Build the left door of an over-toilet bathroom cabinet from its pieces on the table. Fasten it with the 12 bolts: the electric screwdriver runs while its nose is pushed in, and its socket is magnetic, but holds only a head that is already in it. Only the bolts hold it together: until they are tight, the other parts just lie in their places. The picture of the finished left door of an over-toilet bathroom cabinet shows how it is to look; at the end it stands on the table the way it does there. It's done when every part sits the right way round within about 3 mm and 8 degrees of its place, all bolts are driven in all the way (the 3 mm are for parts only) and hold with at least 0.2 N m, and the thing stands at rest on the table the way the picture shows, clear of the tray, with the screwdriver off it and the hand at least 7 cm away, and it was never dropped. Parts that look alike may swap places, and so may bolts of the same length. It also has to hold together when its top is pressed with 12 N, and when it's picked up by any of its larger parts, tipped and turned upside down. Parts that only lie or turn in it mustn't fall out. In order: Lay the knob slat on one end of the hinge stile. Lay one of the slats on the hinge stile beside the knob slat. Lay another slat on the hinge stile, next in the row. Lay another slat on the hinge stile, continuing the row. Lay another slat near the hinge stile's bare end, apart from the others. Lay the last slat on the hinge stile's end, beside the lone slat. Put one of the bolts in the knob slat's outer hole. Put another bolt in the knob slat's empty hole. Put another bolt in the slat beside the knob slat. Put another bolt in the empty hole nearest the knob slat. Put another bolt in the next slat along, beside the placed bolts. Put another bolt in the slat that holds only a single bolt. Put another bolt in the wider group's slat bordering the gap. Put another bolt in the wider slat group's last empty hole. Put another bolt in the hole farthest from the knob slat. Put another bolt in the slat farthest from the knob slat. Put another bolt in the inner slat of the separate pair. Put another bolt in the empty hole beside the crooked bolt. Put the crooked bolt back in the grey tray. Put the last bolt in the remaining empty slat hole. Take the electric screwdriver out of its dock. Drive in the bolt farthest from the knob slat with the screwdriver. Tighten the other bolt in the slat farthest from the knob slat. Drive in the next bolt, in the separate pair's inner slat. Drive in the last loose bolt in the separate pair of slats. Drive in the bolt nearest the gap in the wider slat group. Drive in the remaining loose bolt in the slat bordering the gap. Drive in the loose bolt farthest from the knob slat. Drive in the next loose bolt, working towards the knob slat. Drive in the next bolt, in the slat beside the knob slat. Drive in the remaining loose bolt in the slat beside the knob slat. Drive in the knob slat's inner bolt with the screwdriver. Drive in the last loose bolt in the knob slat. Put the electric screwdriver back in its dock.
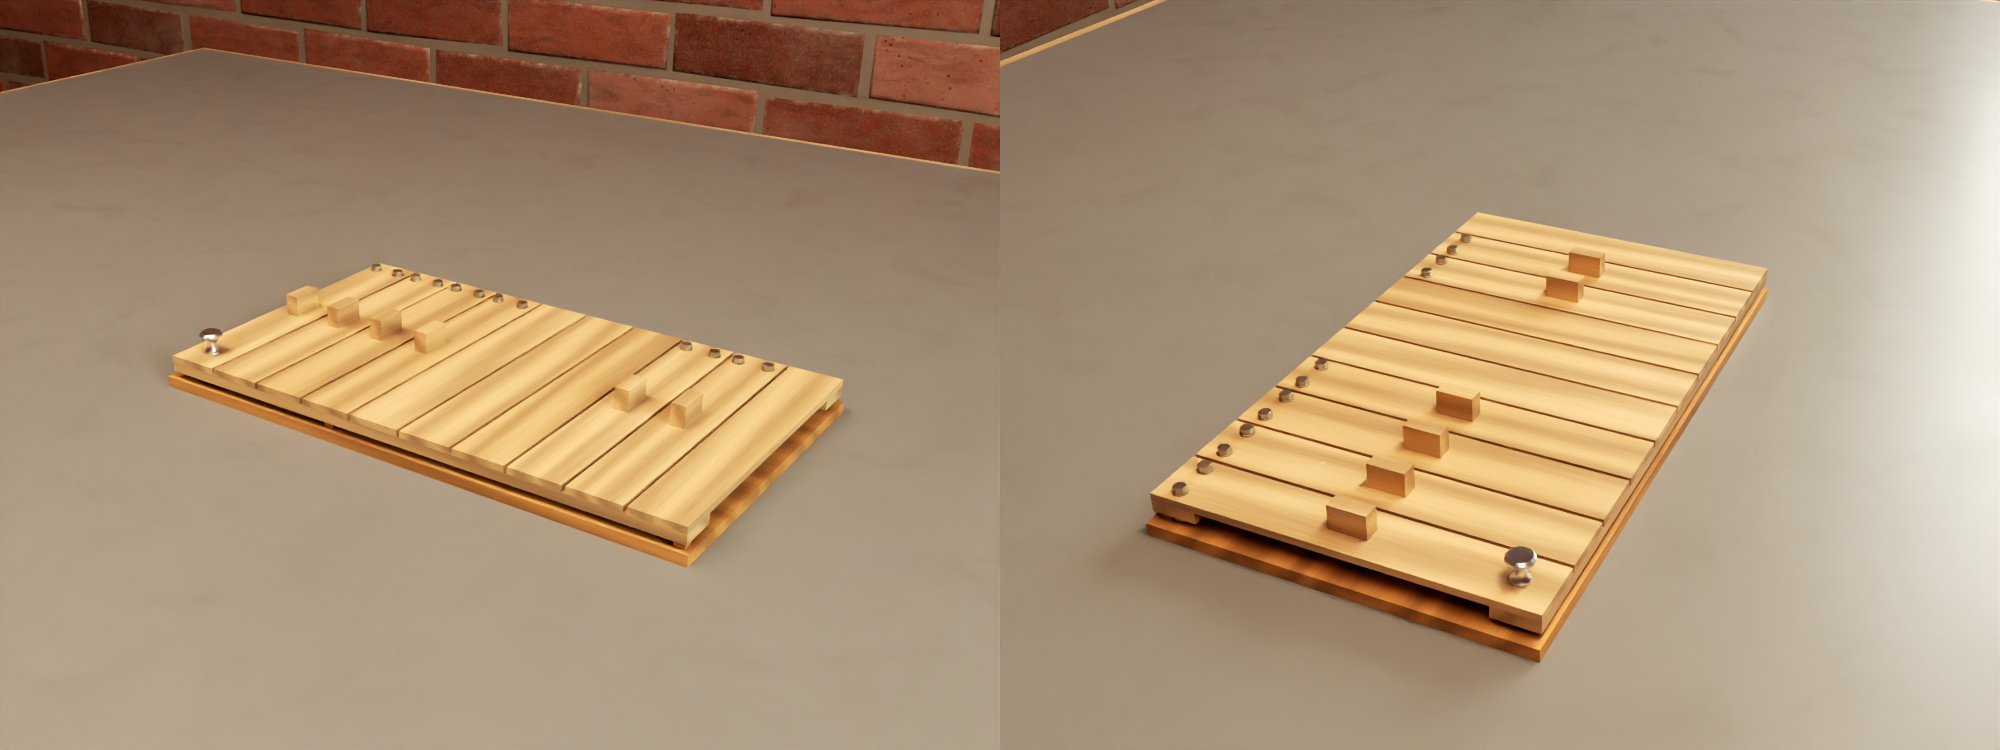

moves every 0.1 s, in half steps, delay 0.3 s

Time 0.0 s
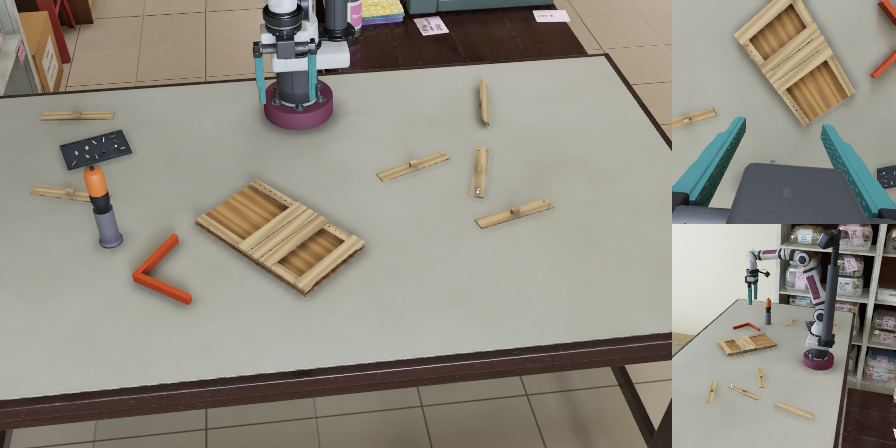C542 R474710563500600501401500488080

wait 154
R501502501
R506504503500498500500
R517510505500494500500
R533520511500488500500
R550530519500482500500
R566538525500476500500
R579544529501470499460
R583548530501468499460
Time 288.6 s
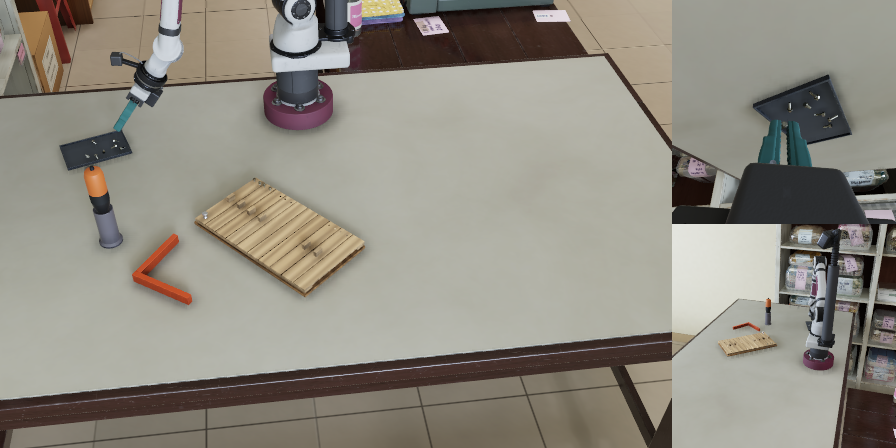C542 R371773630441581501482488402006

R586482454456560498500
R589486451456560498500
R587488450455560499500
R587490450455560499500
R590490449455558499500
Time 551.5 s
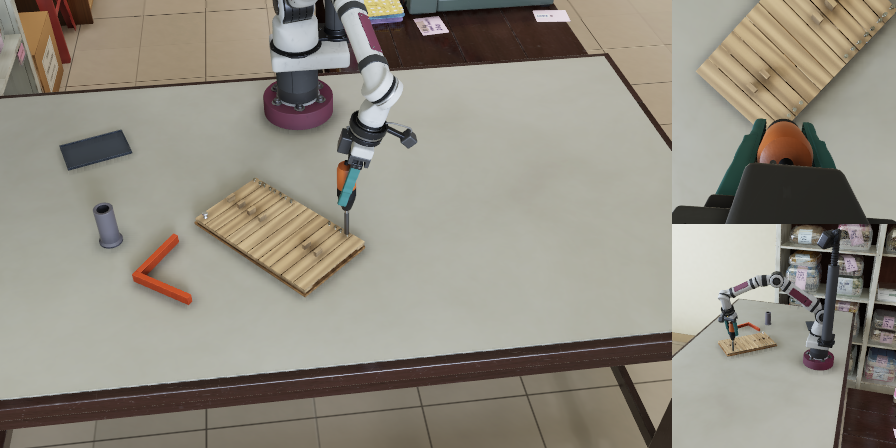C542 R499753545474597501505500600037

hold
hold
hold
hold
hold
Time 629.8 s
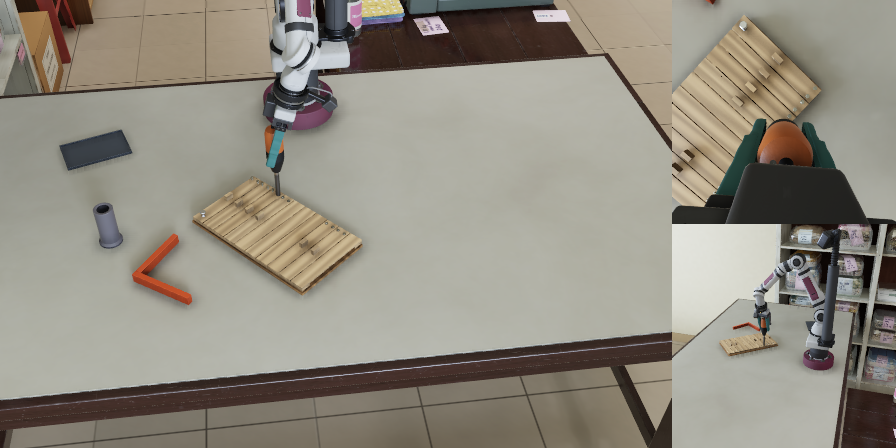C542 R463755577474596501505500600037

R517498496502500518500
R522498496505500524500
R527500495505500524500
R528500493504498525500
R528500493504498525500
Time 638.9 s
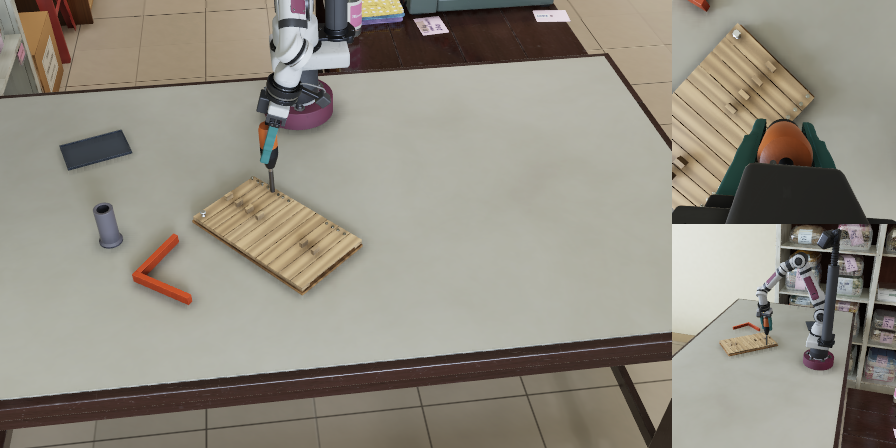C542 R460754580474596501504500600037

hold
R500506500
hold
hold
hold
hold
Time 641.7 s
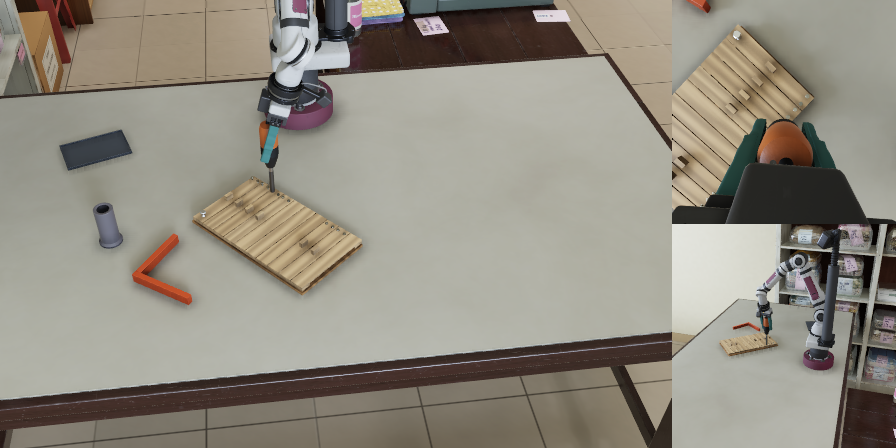C542 R460754580472596502505500600037

R527502495507500525500
R525502493504500525500
R525502493502500524500
R521502495501498520500
R511500497502498513500
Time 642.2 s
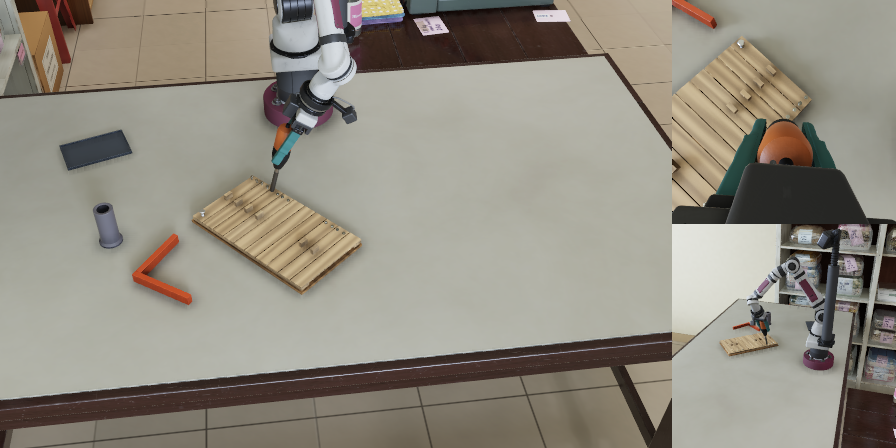C542 R466754579449586507506495600037

R504494498
R499486501498500496500
R492482503497500492500
R487486505498500487500
R482490505498502485500
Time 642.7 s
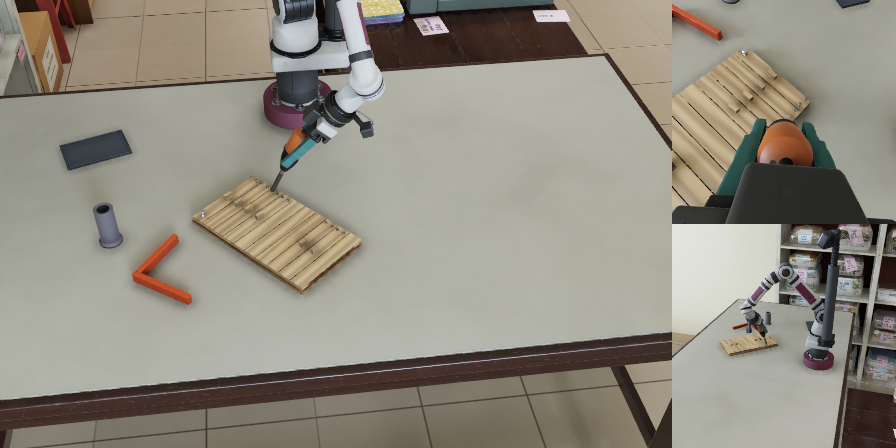C542 R470754578437577508506494600037

R472490510496502475500
R461488513494500468500
R457492515491500465500
R461496513493500466500
R472500510495500476500
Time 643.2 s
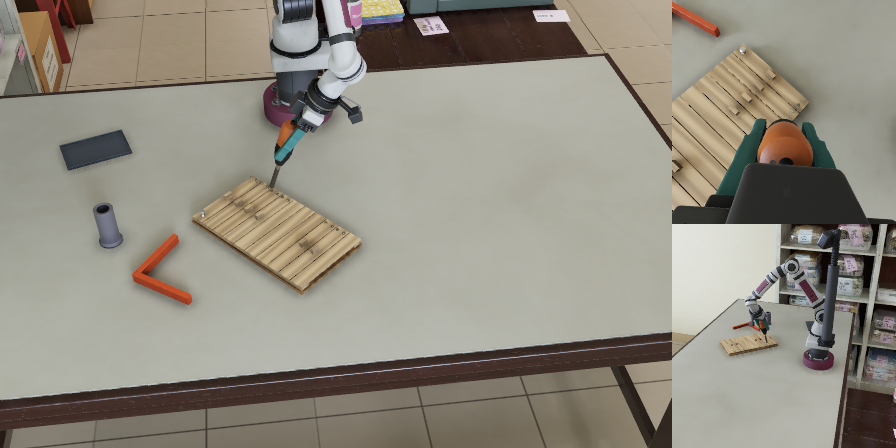C542 R466751579449586506506496600037

R483500506497500486500
R492500503500500494500
hold
hold
hold
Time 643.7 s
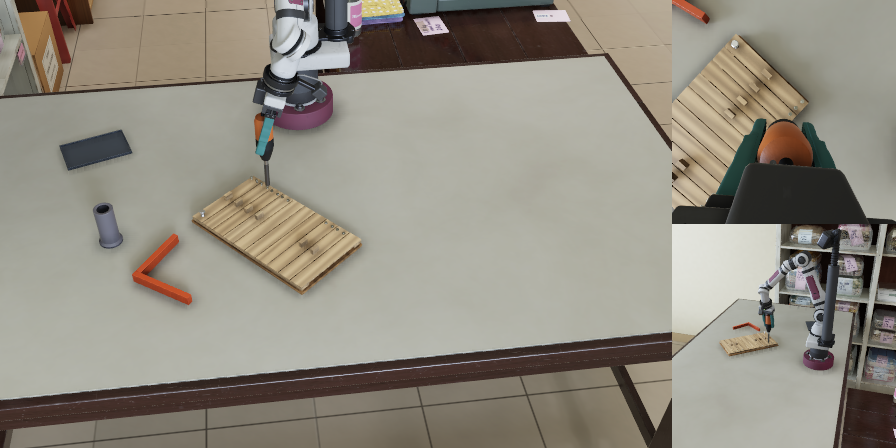C542 R457751582473596501505501600037

hold
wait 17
R500502500
R500504503
R500506503
R500506500
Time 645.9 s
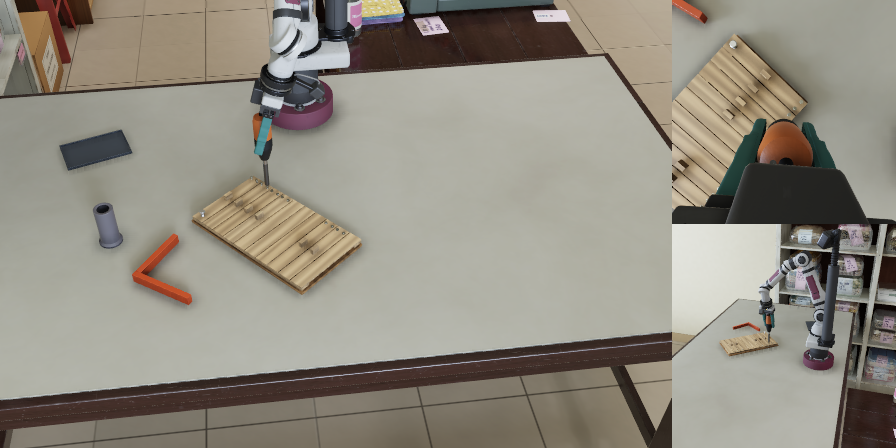C542 R457751582474596501505500600037

R500506500
R500506500
R500508500
R500508500
hold
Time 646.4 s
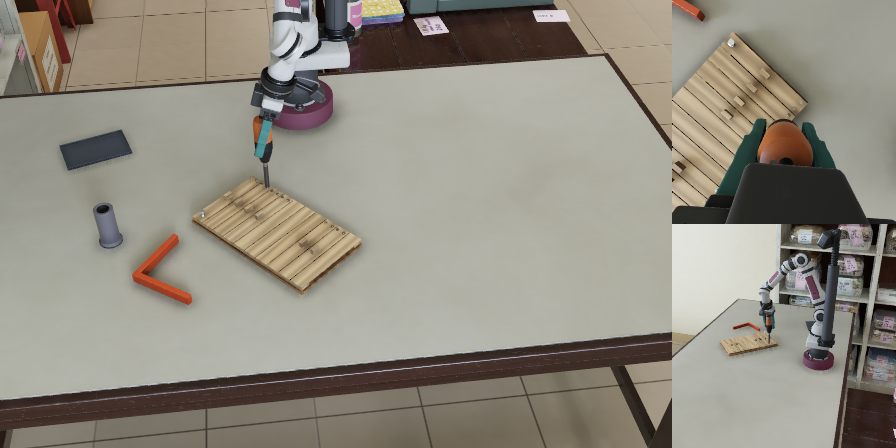C542 R457753582473596501505500600037

R500506500
hold
hold
hold
hold
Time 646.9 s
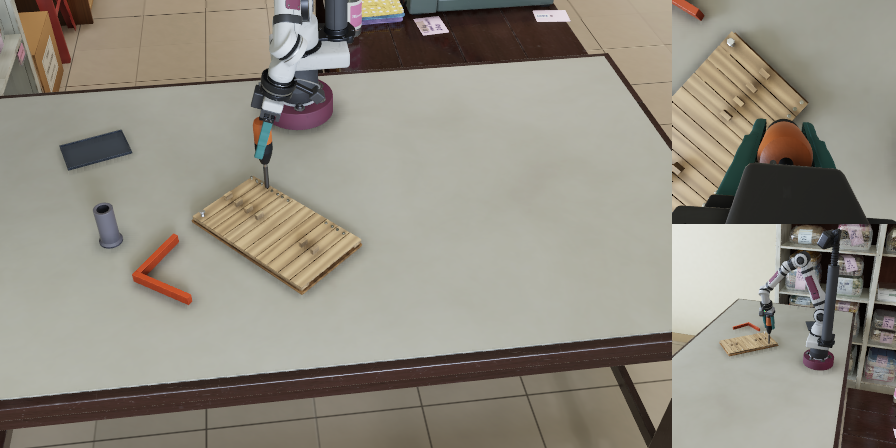C542 R457753582473596501505500600037

hold
hold
hold
hold
hold
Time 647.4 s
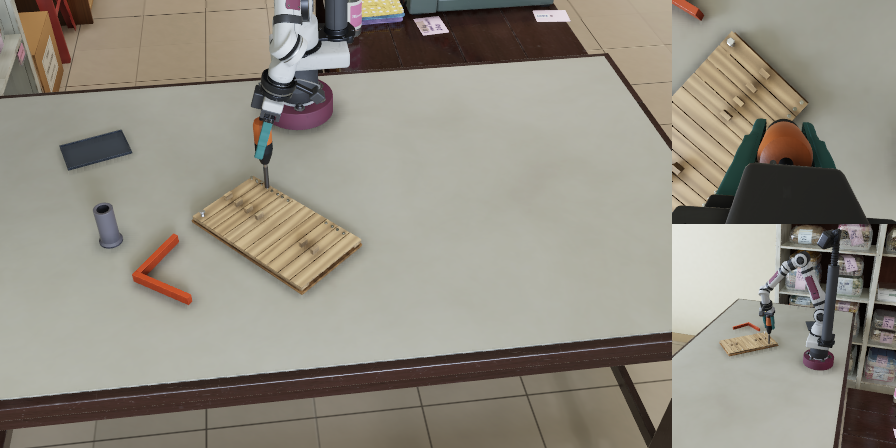C542 R457753582473596501505500600037

hold
hold
hold
hold
hold
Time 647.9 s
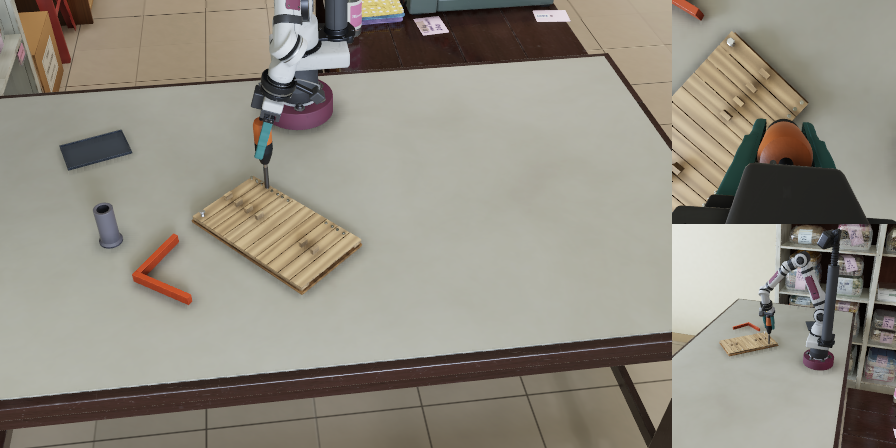C542 R457753582473596501505500600037

hold
hold
R499504501
hold
R500504500
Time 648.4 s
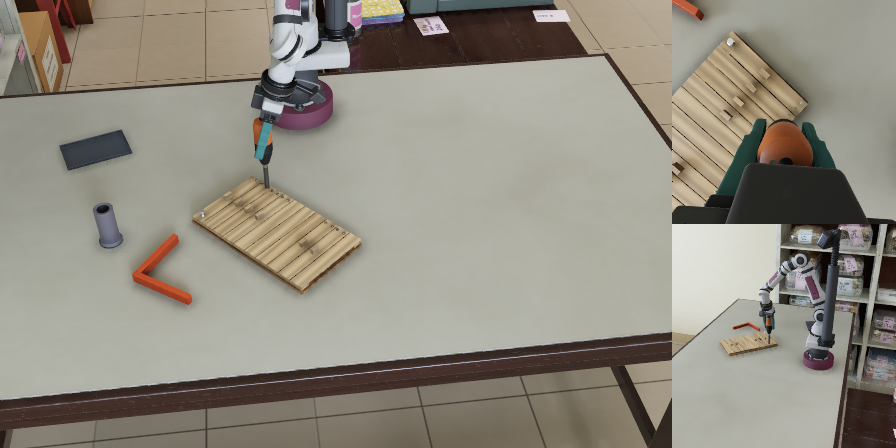C542 R457754582473596501505500600037

R500504500500500500500
hold
hold
R500504500
hold
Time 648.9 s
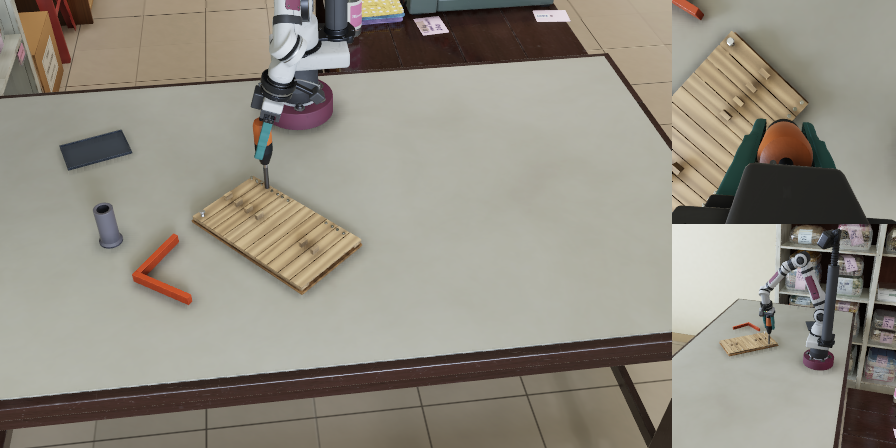C542 R457754582474596501505500600037

hold
R500504500
hold
hold
R500506500
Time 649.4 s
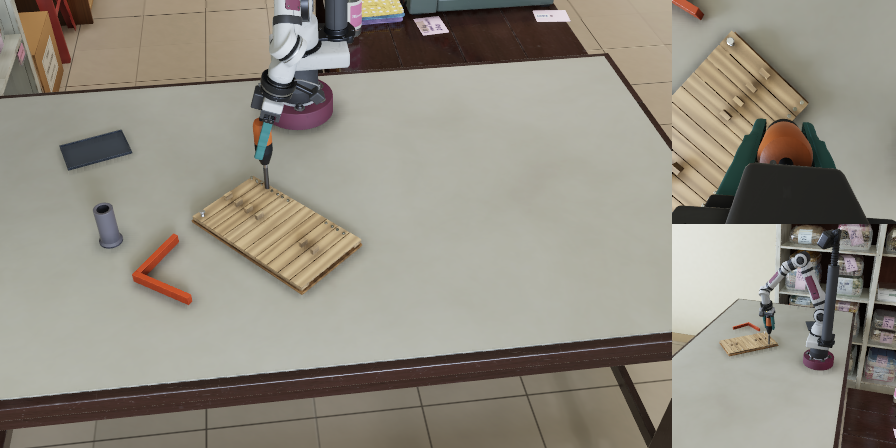C542 R457754582474596501505500600037

hold
hold
hold
hold
hold
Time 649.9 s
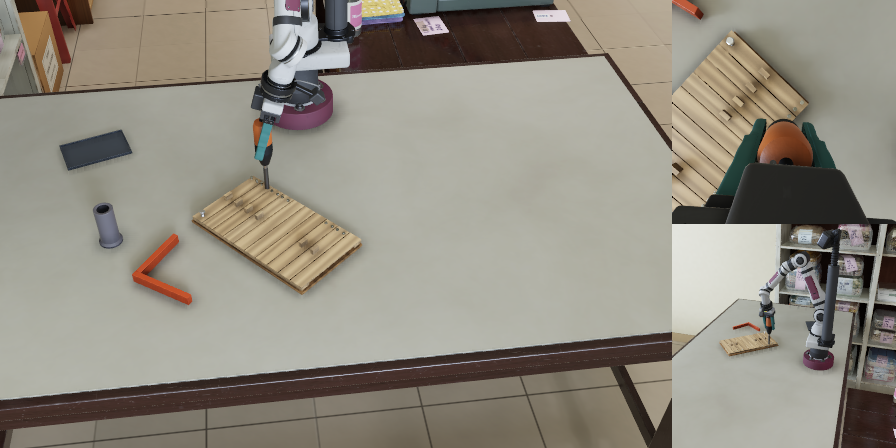C542 R457754582473596501505500600037

hold
hold
R499506501
hold
hold
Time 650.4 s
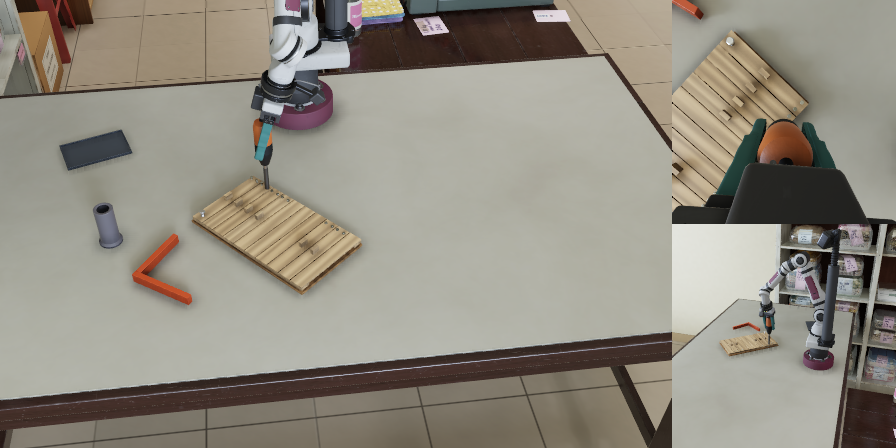C542 R457754582474596501505500600037

hold
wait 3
R500506500
hold
hold
hold
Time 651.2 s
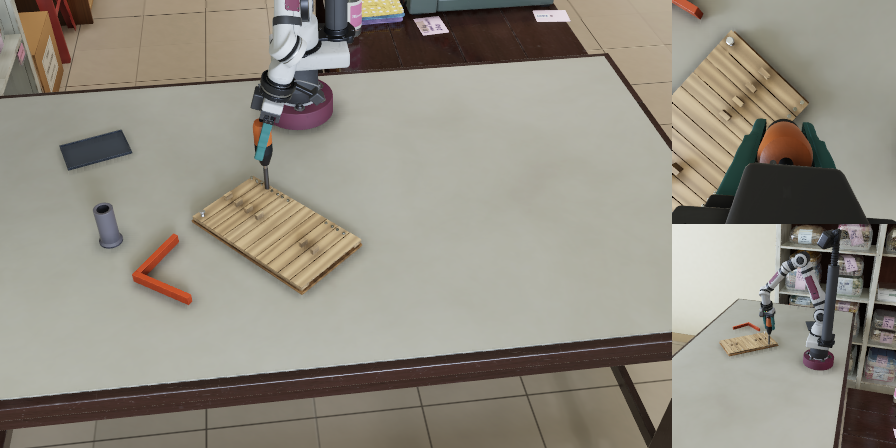C542 R457754582474596501505500600037

hold
hold
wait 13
R500500500501500501500
R504494498502500504500
R510494498502500513500
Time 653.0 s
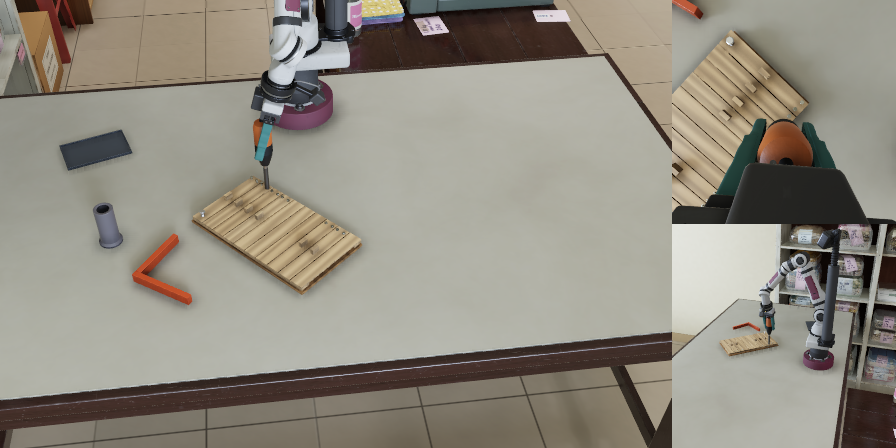C542 R457755582474596501505500600037

R517498496504500520500
R522498496505500524500
R528500496504500525500
R529500494504500525500
R528500493504500525500
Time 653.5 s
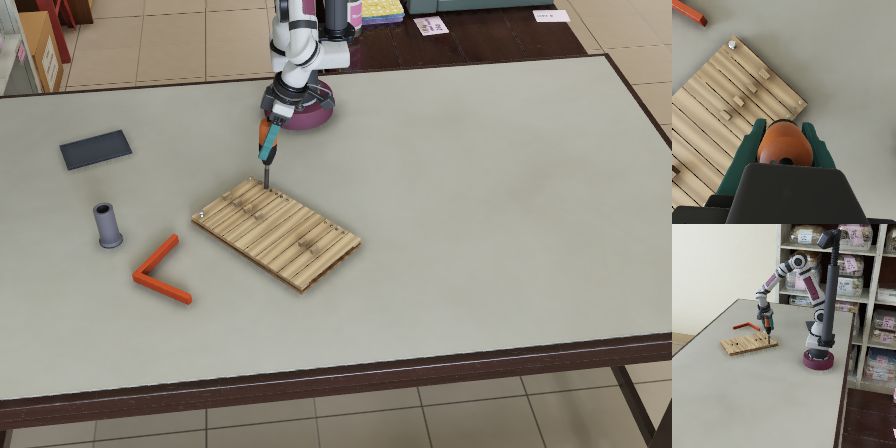C542 R459753582462592504505498600037

R525502493504498522500
R521502495502498521500
R513500498501500514500
R506496500500500506500
R500488500500500497500
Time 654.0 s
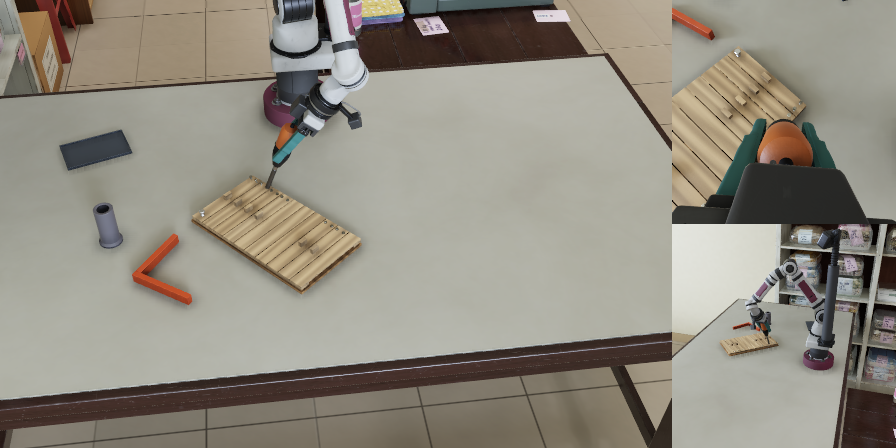C542 R466754580440580508506495600037

R493484502500500492500
R487486505500500489500
R483488506498500487500
R472488510495500479500
R461488513493500469500
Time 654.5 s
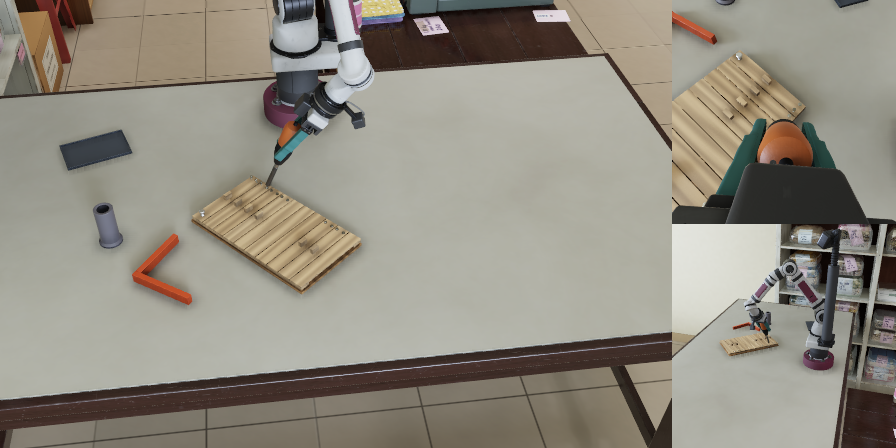C542 R466752581440580507506495600037

R457492515493500464500
R458496516494500465500
R468500511496500475500
R478500507498502485500
R489500503498500493500
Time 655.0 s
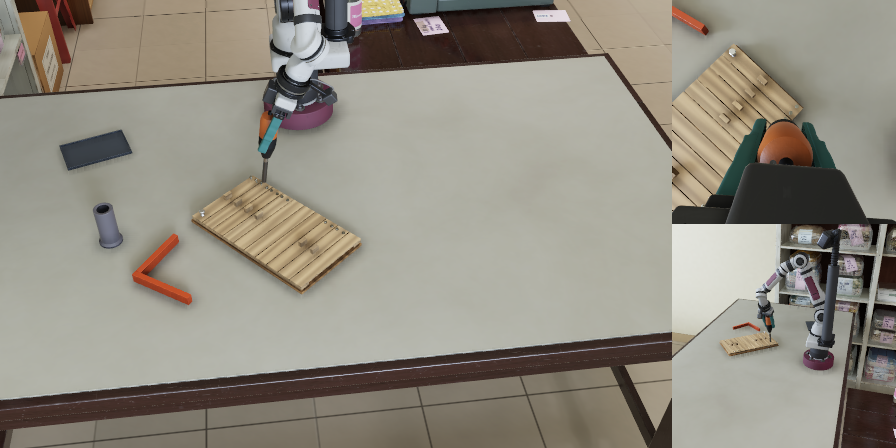C542 R457750584463593503505499600037

hold
R500498500500500500500
hold
hold
hold
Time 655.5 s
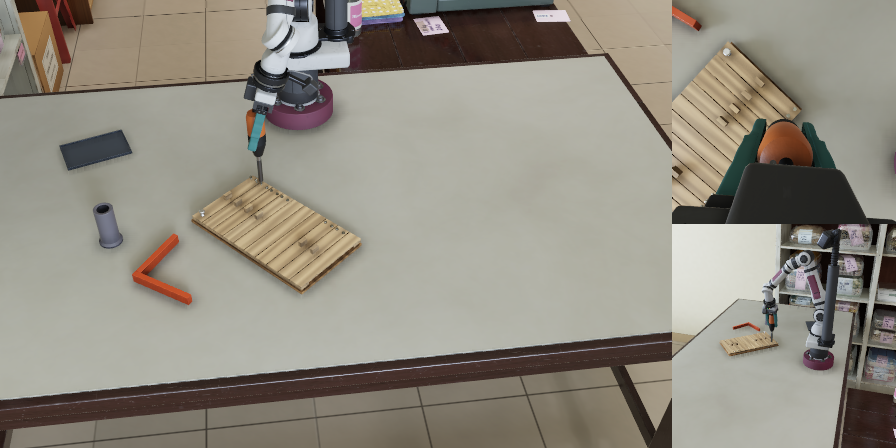C542 R453751585474596501505500600037

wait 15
R500500500
R499504501
R499506501
R500506500
R501506501
R501506501
R499510501
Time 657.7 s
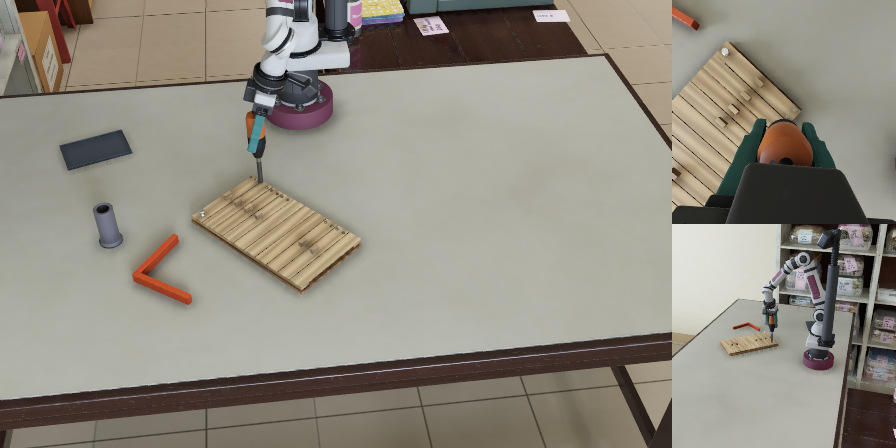C542 R453752585474596501505500600037

R499510501
R500510500
hold
R500508500
hold
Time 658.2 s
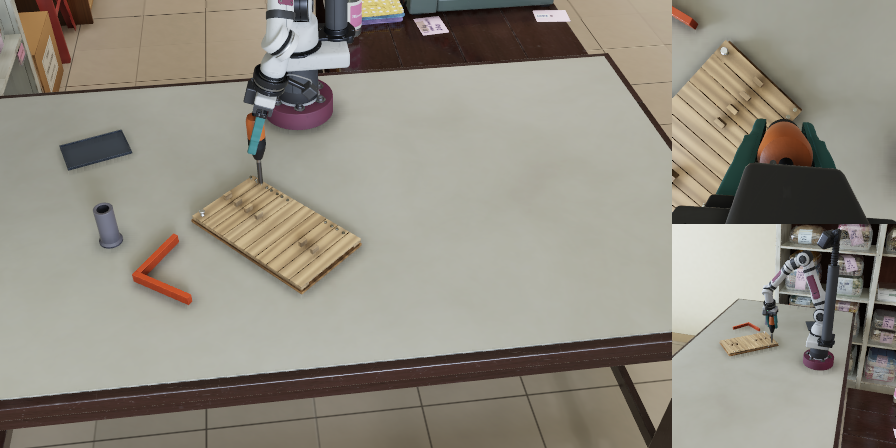C542 R453753585474596501505500600037

R500506500
hold
hold
hold
hold
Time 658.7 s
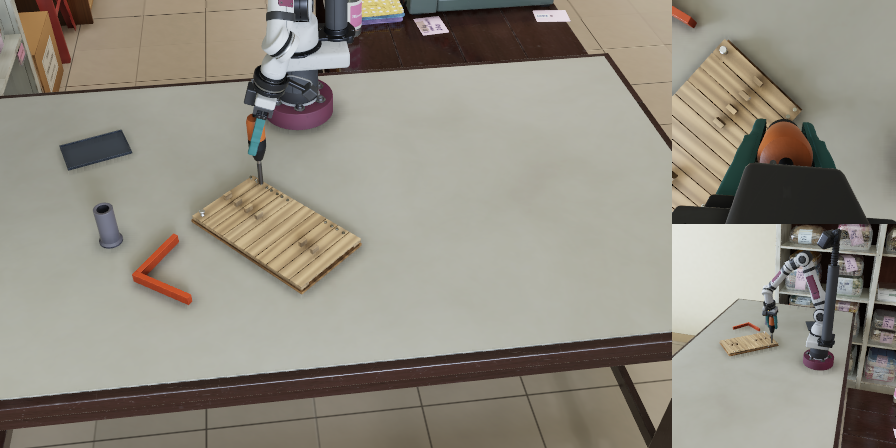C542 R453754585474596501505500600037

hold
hold
hold
hold
hold
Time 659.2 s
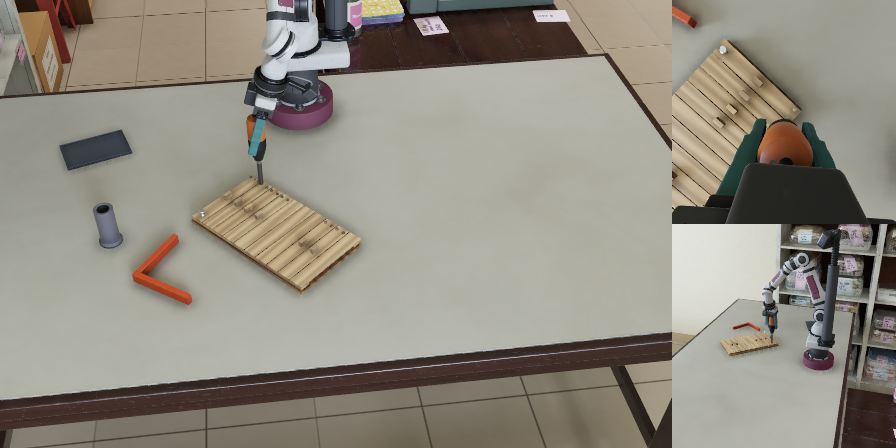C542 R453754585474596501505500600037

hold
hold
hold
hold
hold
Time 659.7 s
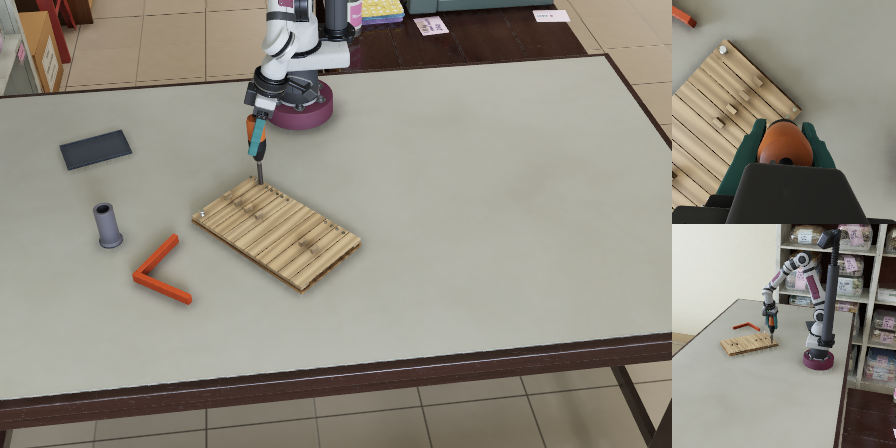C542 R453754585474596501505500600037

hold
hold
hold
hold
hold
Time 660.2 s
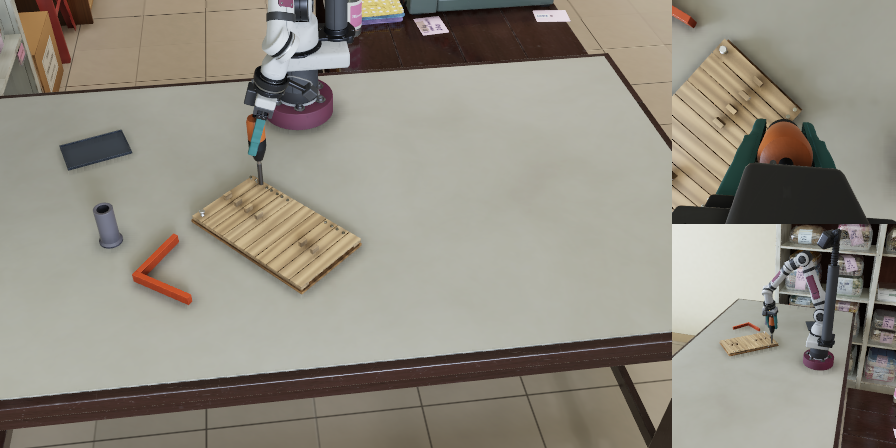C542 R453754585474596501505500600037

R500504500
hold
R500506500
hold
hold
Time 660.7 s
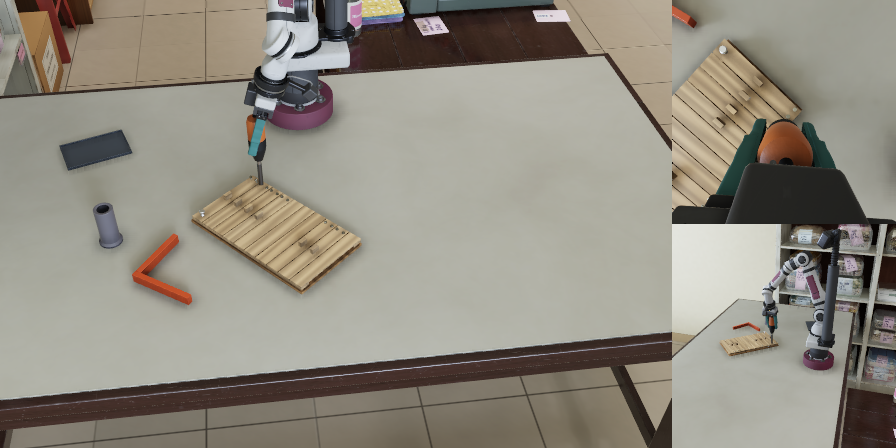C542 R453754585474596501505500600037

hold
hold
hold
hold
R499506501
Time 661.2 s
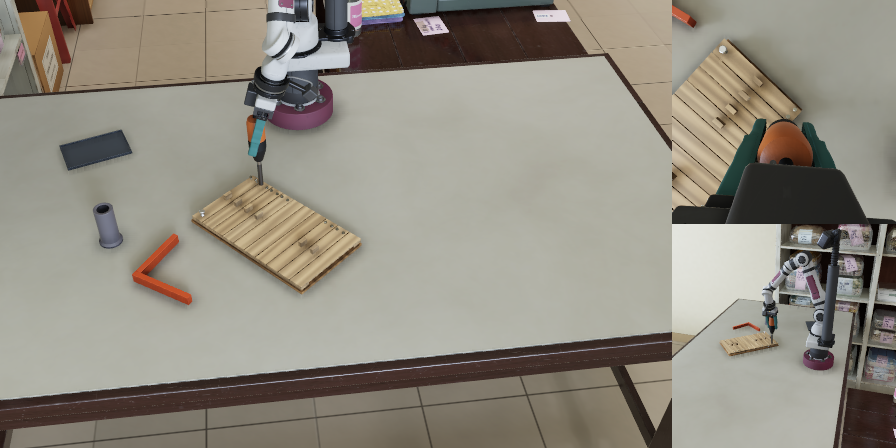C542 R453754585474596501505500600037

hold
hold
R500504500
hold
hold
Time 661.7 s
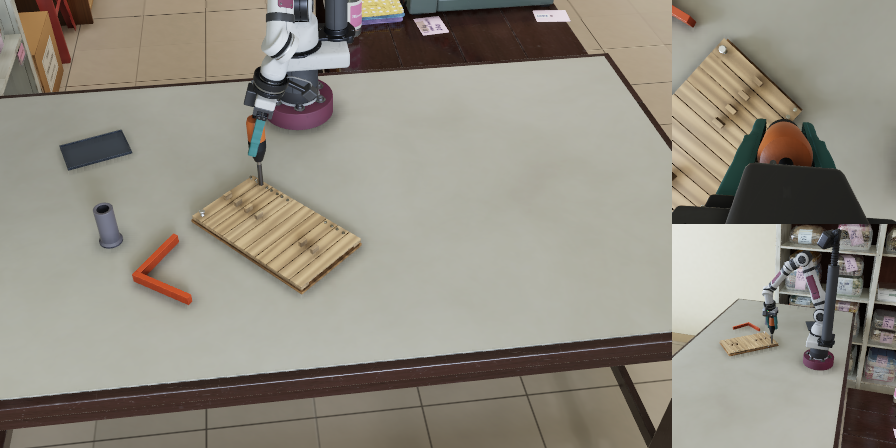C542 R453754586474597501505500600037

R501506501
hold
hold
R500506500
hold
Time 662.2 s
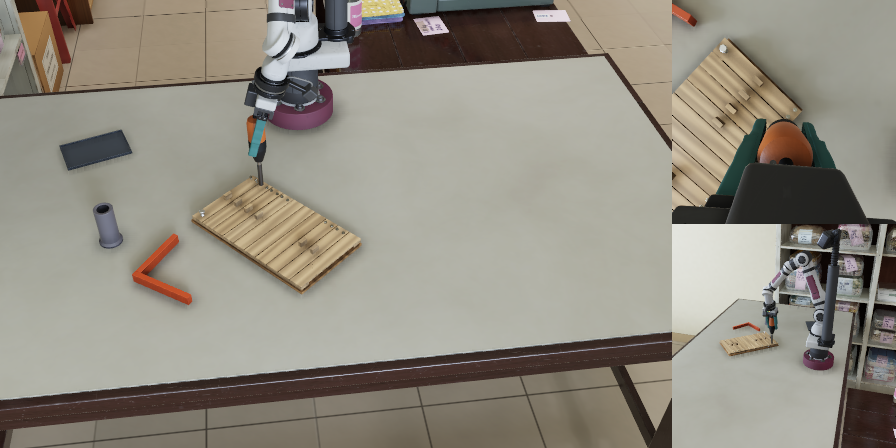C542 R453754586473596501504500600037

hold
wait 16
R500502500500500500500
R503496500500500503500
R507494498500500508500
R514496497502500515500
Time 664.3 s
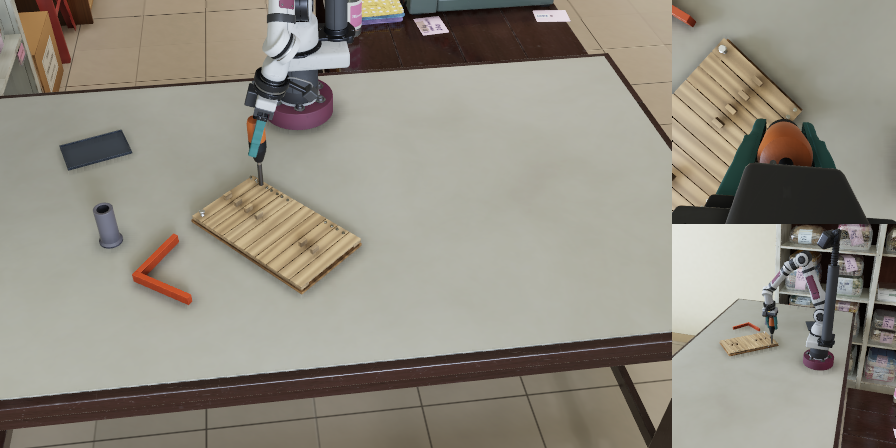C542 R453754585473596501505500600037

R521498495504500522500
R525500496505500527500
R528500496505500527500
R528502496504500525500
R525502493502500524500
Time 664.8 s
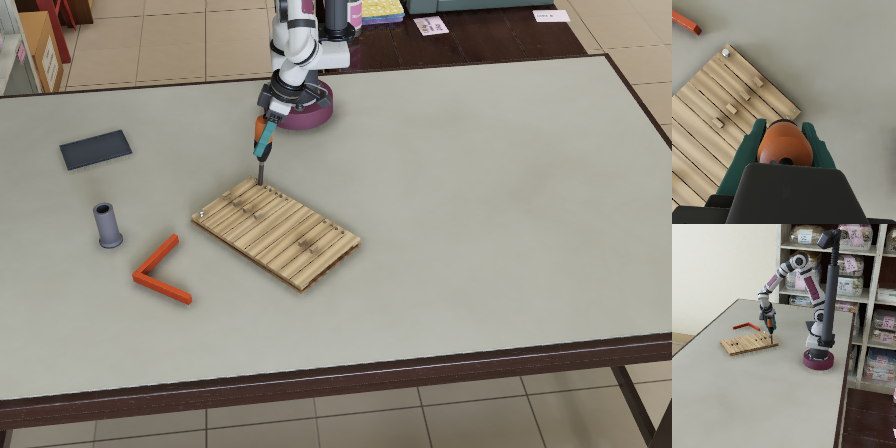C542 R457753585459591504505498600037

R522502493502498521500
R518500495502498515500
R510498498500500508500
R501492501500500500500
R496484502500500494500
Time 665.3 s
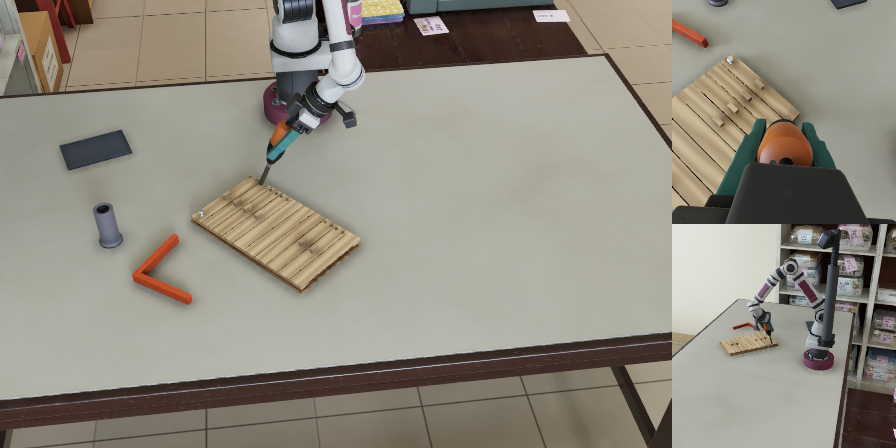C542 R463754583438578508505495600037

R490484502498500490500
R486488503498500487500
R478490509496500480500
R467488513496500472500
R460490514493502466500
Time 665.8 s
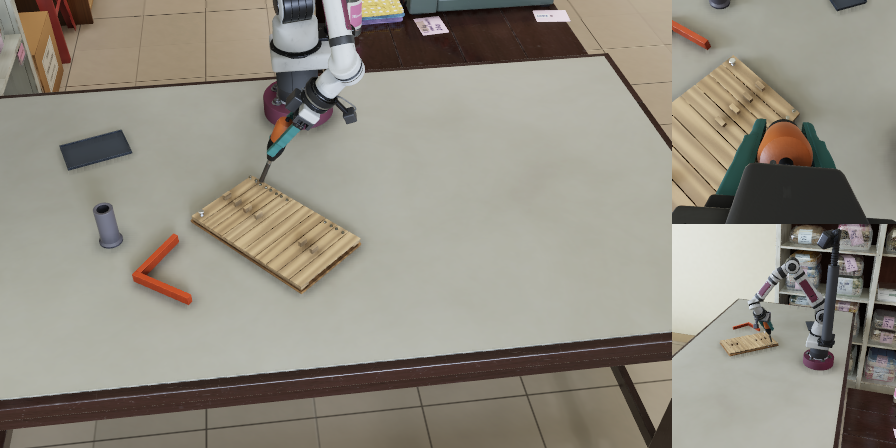C542 R462752584441581507505495600037

R457494515493500464500
R465498511494500471500
R475500507496500480500
R486500503498500490500
hold
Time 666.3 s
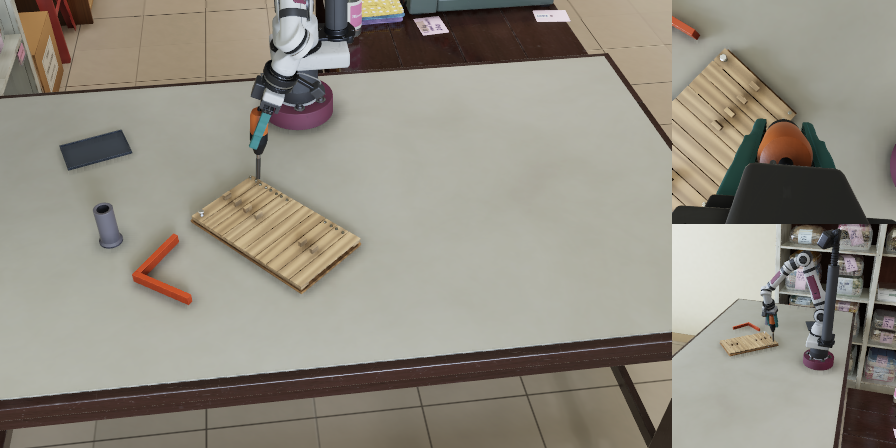C542 R453750587467594502505499600037

R499498501
hold
hold
hold
hold
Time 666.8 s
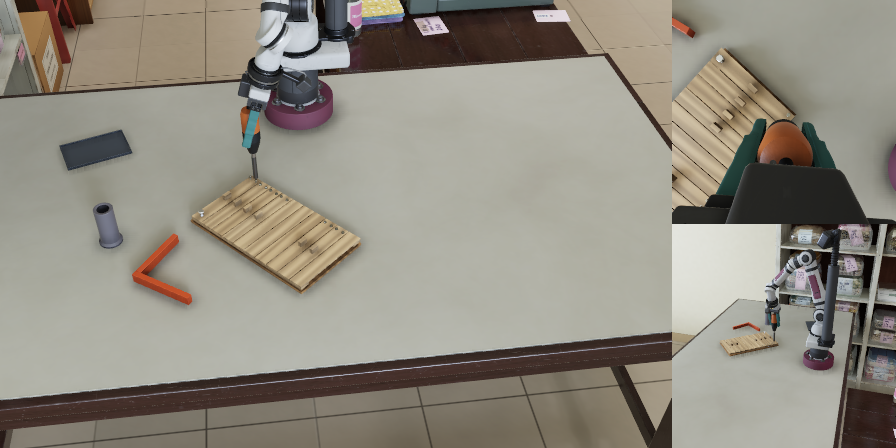C542 R450751588474596501505500600037

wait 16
R501502499
R500504497
R499506499
R500506500
R501506501
R501508501
R500510500
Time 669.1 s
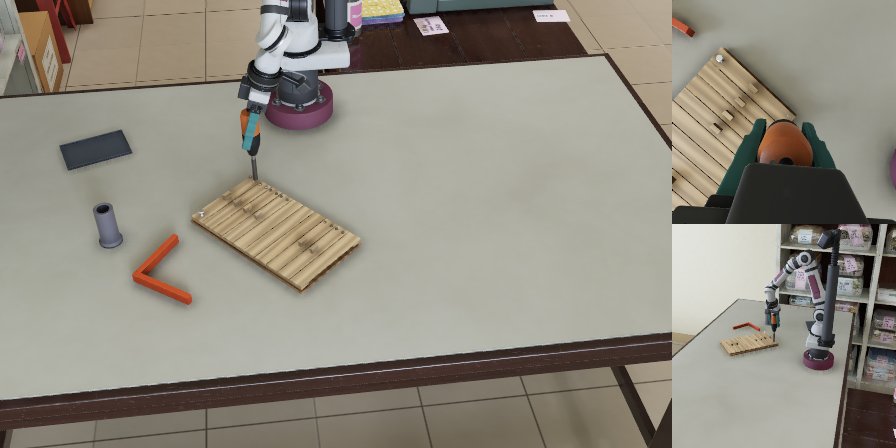C542 R450752588473596501505500600037

R500510500
R500510500
hold
hold
hold
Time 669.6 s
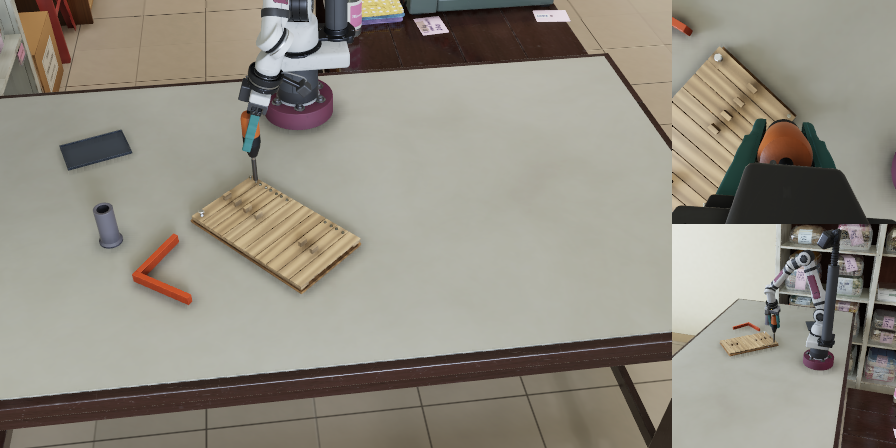C542 R450753588473596501505500600037

hold
hold
hold
hold
hold
